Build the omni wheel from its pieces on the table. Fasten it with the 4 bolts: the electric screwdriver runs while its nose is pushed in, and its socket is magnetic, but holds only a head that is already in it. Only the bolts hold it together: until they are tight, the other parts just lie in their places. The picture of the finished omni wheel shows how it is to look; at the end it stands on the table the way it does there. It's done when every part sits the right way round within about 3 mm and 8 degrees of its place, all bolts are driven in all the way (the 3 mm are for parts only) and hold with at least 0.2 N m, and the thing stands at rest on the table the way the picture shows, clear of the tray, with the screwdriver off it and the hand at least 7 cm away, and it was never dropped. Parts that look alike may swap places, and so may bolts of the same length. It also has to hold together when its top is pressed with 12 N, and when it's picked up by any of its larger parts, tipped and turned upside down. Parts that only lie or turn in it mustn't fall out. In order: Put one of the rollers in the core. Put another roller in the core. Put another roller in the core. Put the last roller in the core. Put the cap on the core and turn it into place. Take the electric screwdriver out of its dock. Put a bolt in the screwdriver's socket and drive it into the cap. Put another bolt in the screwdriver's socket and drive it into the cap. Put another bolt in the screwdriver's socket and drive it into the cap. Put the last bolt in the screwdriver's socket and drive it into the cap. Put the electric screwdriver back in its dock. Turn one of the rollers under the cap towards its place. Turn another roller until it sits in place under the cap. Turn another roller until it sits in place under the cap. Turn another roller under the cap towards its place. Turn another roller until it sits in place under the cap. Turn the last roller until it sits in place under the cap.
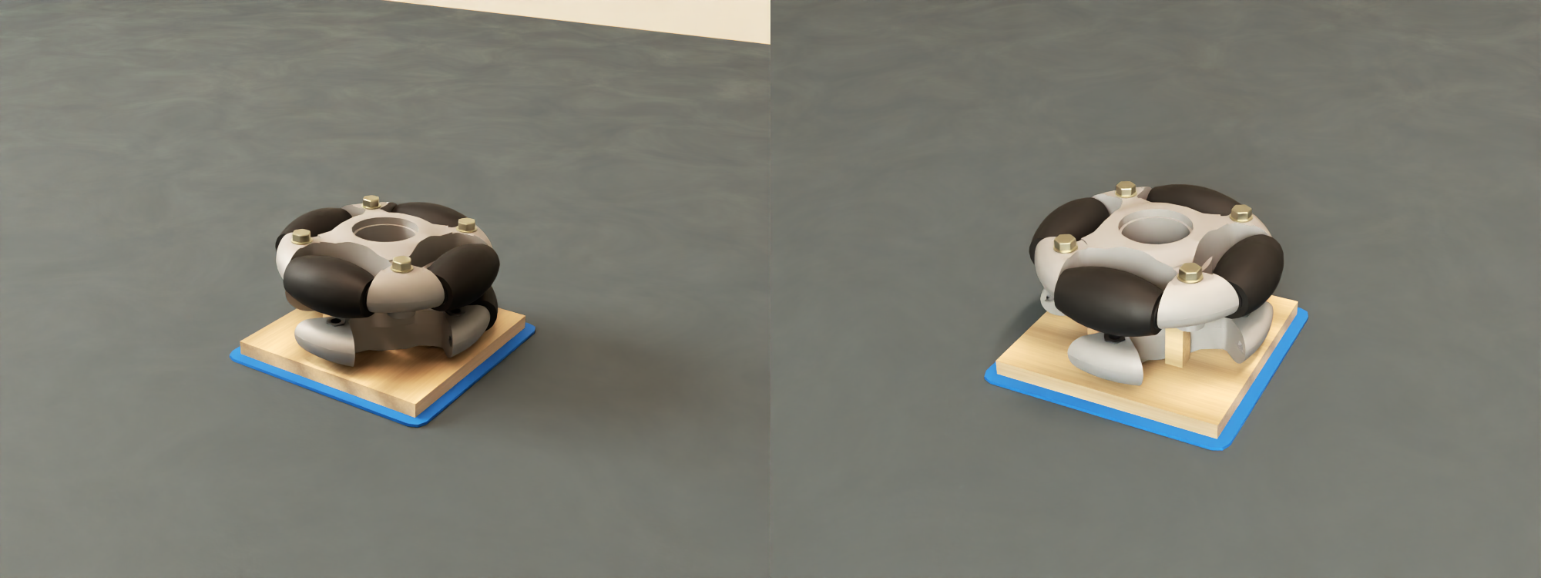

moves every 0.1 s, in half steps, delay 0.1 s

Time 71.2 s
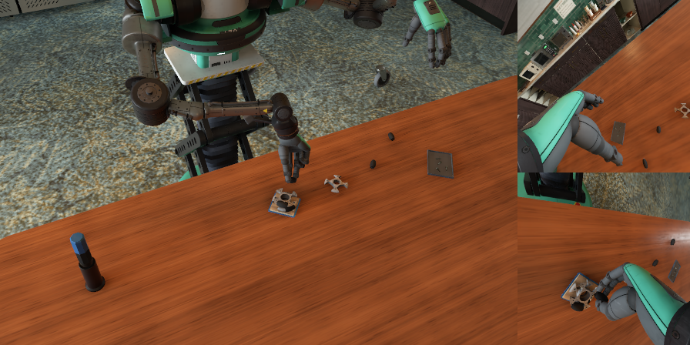C545 R525744489503578437540557572011t514533624i523559625m506560625r490543556l478542551e435684494 L610670533500600500456500590096t515512623i521394624m504394625r487393622l472396602e591680615

hold
hold
Rt502514496
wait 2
Rt502514495
hold
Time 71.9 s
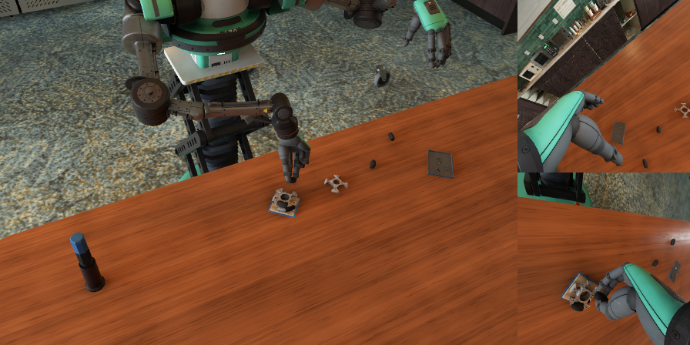C545 R525744489503578437540557572011t515533624i523559625m506559625r490543556l478542551e435684494 L610670533500600500456500590096t515512623i521394624m504394625r487393622l472396602e591680615

hold
hold
hold
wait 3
R496510501499500496500
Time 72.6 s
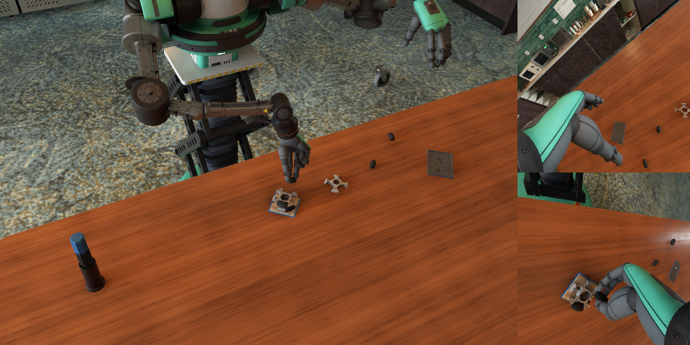C545 R525744489503578437540557572011t515533624i523559625m506559625r490543556l478542551e435684494 L610670533500600500456500590096t515512623i521394624m504394625r487393622l472396602e591680615

R492526503499500492500
R488536504497502490500
R488538502496502488500
R492532501497500490500
